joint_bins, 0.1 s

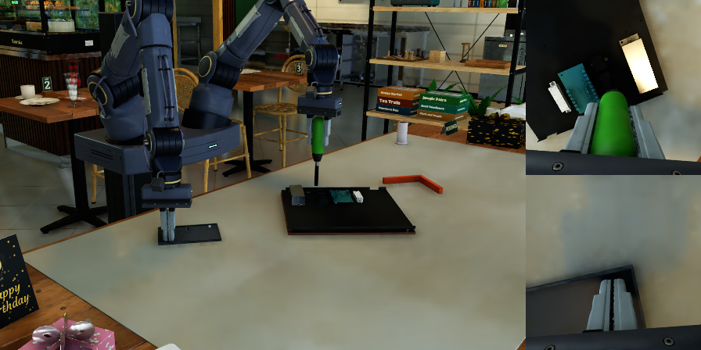R joints -4 50 -31 109 7 15 23, 429 -322 16, 6 -6 -100, -72 -70 0, 2. L joints -9 43 4 85 -26 59 -47, 529 124 181, 0 -1 -100, -96 -27 0, 31. Torso joints 532. Base. Camera 1395 -1073 546, -63 71 -30, 75 67 1

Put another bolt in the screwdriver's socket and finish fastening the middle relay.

128 128 128 128 128 128 128 0 128 128 128 128 128 128 128 1 128 128 128 128
